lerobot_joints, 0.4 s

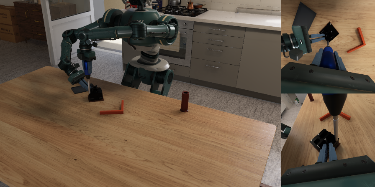R joints 65 47 -89 88 -52 53 -84, 447 -98 829, -13 77 -62, 98 17 1, 8. L joints 102 1 -102 74 -76 82 -116, 472 -62 962, 0 0 -100, 12 99 0, 34. Torso joints 372. Base. Camera 1499 1044 1551, -73 -52 -45, -58 82 0
{"right_j1.pos": 65.2, "right_j2.pos": 46.9, "right_j3.pos": -88.8, "right_j4.pos": 88.1, "right_j5.pos": -52.3, "right_j6.pos": 53.0, "right_j7.pos": -83.6, "right_grip.pos": 7, "left_j1.pos": 101.5, "left_j2.pos": 0.9, "left_j3.pos": -101.8, "left_j4.pos": 73.7, "left_j5.pos": -75.6, "left_j6.pos": 82.1, "left_j7.pos": -115.9, "left_grip.pos": 31, "t1.pos": 371.7, "forward.pos": 0.0, "left.pos": 0.0, "turn_left.pos": 0.0}

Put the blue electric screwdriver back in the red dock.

{"right_j1.pos": 64.9, "right_j2.pos": 46.7, "right_j3.pos": -88.8, "right_j4.pos": 87.8, "right_j5.pos": -52.3, "right_j6.pos": 52.9, "right_j7.pos": -83.8, "right_grip.pos": 8, "left_j1.pos": 102.3, "left_j2.pos": 1.0, "left_j3.pos": -101.6, "left_j4.pos": 73.7, "left_j5.pos": -75.0, "left_j6.pos": 82.6, "left_j7.pos": -112.1, "left_grip.pos": 0, "t1.pos": 371.5, "forward.pos": 0.0, "left.pos": 0.1, "turn_left.pos": 0.0}
